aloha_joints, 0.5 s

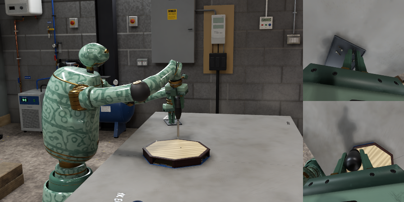R joints 115 28 -80 84 132 -107 31, 606 -95 982, 13 24 -96, 87 -49 -1, 36. L joints 69 40 -39 77 106 -134 1, 607 355 782, 0 0 -100, -93 -37 0, 11. Torso joints 184. Base. Camera 417 -1952 1373, 3 98 -19, 100 -3 -2
[1.210, 0.696, -0.681, 1.347, 1.857, -2.345, 0.021, 0.10, 2.004, 0.493, -1.402, 1.468, 2.299, -1.871, 0.543, 0.33, 0.184, 0.000, 0.000, 0.000]

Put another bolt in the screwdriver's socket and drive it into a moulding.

[1.195, 0.689, -0.674, 1.341, 1.829, -2.324, -0.001, 0.10, 2.006, 0.492, -1.402, 1.467, 2.302, -1.873, 0.545, 0.23, 0.184, 0.000, 0.000, 0.000]
